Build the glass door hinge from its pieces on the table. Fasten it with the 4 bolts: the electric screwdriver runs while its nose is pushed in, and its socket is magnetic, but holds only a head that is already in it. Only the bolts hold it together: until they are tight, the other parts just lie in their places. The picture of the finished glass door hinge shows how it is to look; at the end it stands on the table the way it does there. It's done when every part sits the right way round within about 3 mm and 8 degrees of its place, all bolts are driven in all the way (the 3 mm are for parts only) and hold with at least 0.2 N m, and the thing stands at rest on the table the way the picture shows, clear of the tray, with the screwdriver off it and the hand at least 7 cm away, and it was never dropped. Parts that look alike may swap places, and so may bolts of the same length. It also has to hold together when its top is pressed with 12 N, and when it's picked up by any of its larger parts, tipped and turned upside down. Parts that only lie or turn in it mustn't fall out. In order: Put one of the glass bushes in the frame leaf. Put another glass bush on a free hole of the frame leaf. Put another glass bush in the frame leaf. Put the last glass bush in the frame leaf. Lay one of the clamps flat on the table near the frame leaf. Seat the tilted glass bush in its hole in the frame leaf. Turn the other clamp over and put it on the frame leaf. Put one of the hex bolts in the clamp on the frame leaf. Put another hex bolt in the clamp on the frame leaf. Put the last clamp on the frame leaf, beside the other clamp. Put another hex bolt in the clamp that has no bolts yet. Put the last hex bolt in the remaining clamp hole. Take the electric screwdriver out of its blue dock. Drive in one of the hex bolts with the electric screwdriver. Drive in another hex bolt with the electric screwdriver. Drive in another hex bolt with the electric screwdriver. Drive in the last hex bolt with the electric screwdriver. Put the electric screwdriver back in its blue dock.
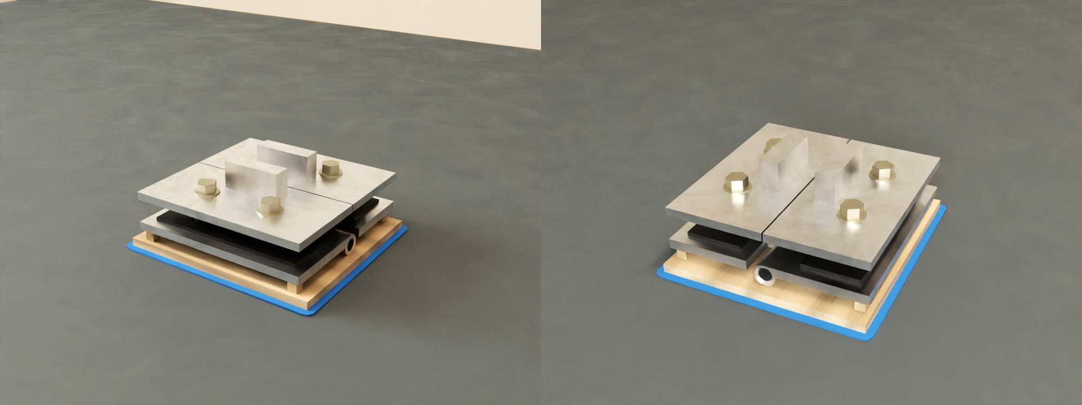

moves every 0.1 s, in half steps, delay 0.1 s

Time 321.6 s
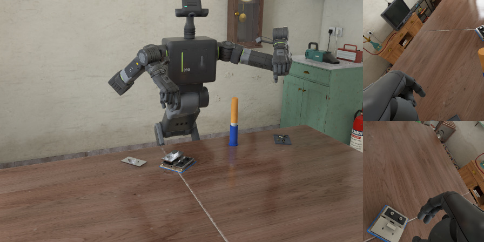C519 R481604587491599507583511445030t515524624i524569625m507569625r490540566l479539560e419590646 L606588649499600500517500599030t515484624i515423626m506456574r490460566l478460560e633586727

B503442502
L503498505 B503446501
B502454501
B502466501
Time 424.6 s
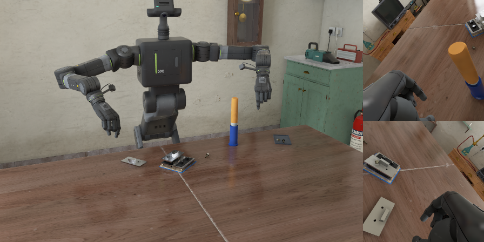C519 R427631584502600500576499435017t515525624i515569625m506544574r490540566l478539559e361585660 L591623644499600501517499599016t515475624i515431626m506457574r490460566l478461559e612572743

L500544500
L498528502
L497514504
hold
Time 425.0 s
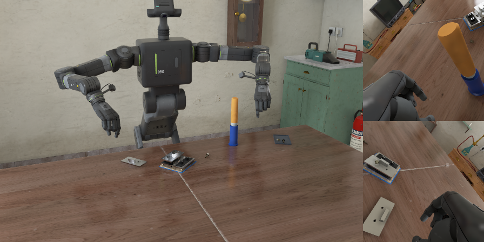C519 R427631584502600500576499435017t515525624i515569625m506544574r490540566l478539559e361585660 L591630644499600500517500599016t515475624i515431626m506457574r490460566l478461559e612573743

L500498502
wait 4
R502498502t500503500i500499500
R512500504t500505500i500497500
R525504508500498500500
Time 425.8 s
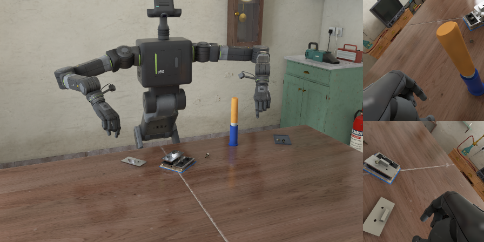C519 R427631584502600500576499435015t515526624i515569625m506544574r490540566l478539559e361585660 L591630644499600500517500599016t515475624i515431626m506457574r490460566l478461559e612573743

R546508515500496500500t500504500i500497500
R568512521500494500500i500497500
R585512523500494500500i500497500
R599512525500494500500t500499500i500501500
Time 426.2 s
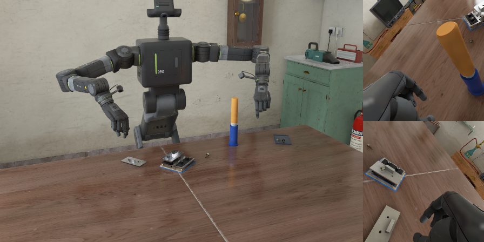C519 R438633587502600500578499437009t515531624i516565625m506544574r490540566l478539559e363587658 L591630644499600500517500599016t515475624i515431626m506457574r490460566l478461559e612573743

R605512528500492500500t500506499i500495499m500500499r500500499l501500499
R605514530500492500500t501512497i501489497m500500497r500500497l501500497
R603514530500492500500t501518494i502483494
R603514530498492500500t501513496i502488496m500500497r500500497l501500497e561526461
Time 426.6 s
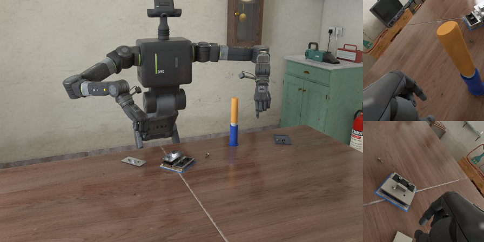C519 R460636593501600501581499442000t516539622i516557623m506544572r491540564l479539558e373594650 L591630644499600500517500599016t515475624i515431626m506457574r490460566l478461559e612573743

R601514526498492500500t499489503i498508503m500500502r500500502l500500502
R602516524500492498500i498509504
R604514524500492498500
R603516528500492500500t500496501m500500501l500500501
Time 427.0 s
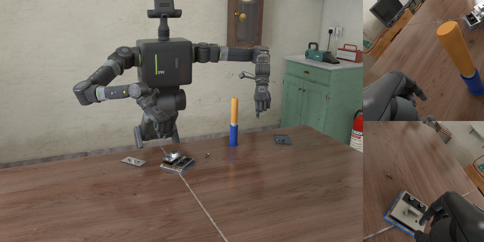C519 R481640598502600501584499446004t515533624i515561625m506544573r491540565l479539559e387600642 L591630644499600500517500599016t515475624i515431626m506457574r490460566l478461559e613574743

R602514532500492500500i500501500m500500501l500500501
R596514533500492500500
R592516532498494498500
R589520528498494498500e576512491
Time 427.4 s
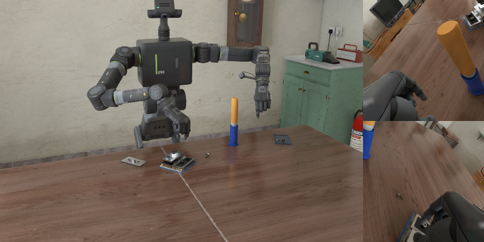C519 R502643604501600501587500451007t515531625i515563625m506544574r491540566l479539560e404604637 L592630644499600500517500599016t515475624i515431626m506457574r490460566l478461559e613574743

R585524523500494500500
R578526518500494500500
R564524518498494500500
R550518516498496498500
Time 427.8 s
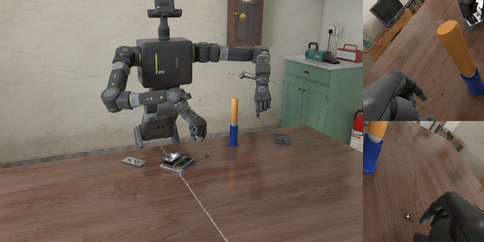C519 R519649609501600502589500455007t515531625i515563625m506544574r491540566l479539560e420607636 L592630644499600500517500599016t515475624i515431626m506457574r490460566l478461559e612574743

R535512511
R519510507500498500500
R510504503
hold
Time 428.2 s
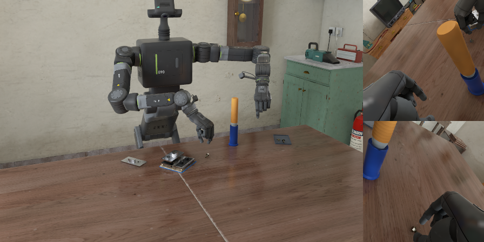C519 R526651611501600501590500457007t515531625i515563625m506544574r491540566l479539560e428609637 L592630644499600500517500599016t515475624i515431626m506457574r490460566l478461559e612574743

hold
hold
hold
hold
hold
hold
hold
hold
R498498502
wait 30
Lt500499500i500502500
R490494500t500494500i500506500 L498490502t500495500i500506500
R478488499t500493500i500507500 L498478502
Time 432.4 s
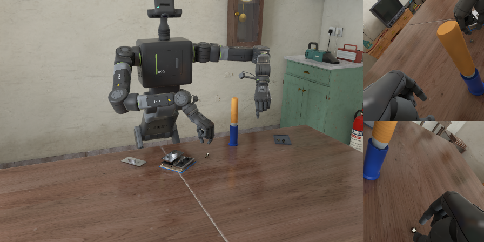C519 R526651611501600501590500457009t515530625i515564625m506544574r491540566l479539560e428609637 L592630644499600500517500599014t515474624i515433626m506457574r490460566l478461559e612574743

R461480492500504498500 L500458500t500495500
R446472486 L500438498t501494499i501507498m500500499
R426466479500506500500 L498420498t501489497i502512496m500500497r500500497l501499498
R411462474500506500500 L496404499t499500500i500499500m500500501r500500501l501500500e501476494
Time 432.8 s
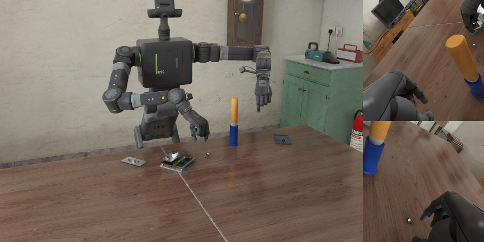C519 R518647608502600501589499455017t515524625i515569625m506544574r491540566l479539560e422608637 L592621644499600500517500599004t515468624i516440625m506457574r490460566l478461559e613572743

R401466473500508500500e417476501 L496394501t499503501m500500501
R398472476500508500500 L498390502m500500502l500500501
R398476478500508500500 L490398498500496498500
R396482478502508500500 L477416494500490498500t500501500
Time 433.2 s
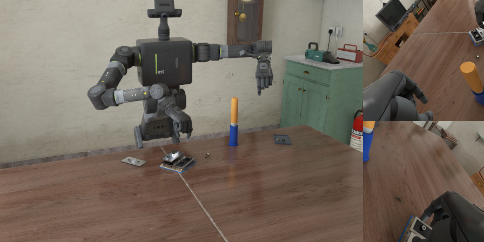C519 R496641602502600500586498450017t515524625i515569625m506544574r491540566l479539560e401603638 L591597643499600500516500599006t515468624i516438625m506457574r490460566l479461559e613566741

R395484474502508500500 L458436485500480500500
R393488471500508500500 L439458474500470500500
R397488474500508500500 L423476462500462500500
R398488476500508500500 L410488454500454500500
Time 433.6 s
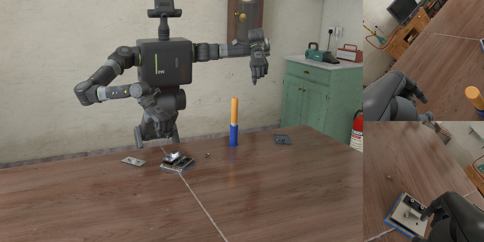C519 R474638597502600500583498445017t515524625i515569625m506544574r491540566l479539560e384599644 L580588638499600500497500600007t515469624i516437625m506457574r490460566l479461559e611562731

R397484474500508500500 L407496449500450500500e473468399
R397486472500506500500 L411498446500450500500
R397484472500506502500 L411498444500450500500
R403484475502508502500 L410498444500448500500
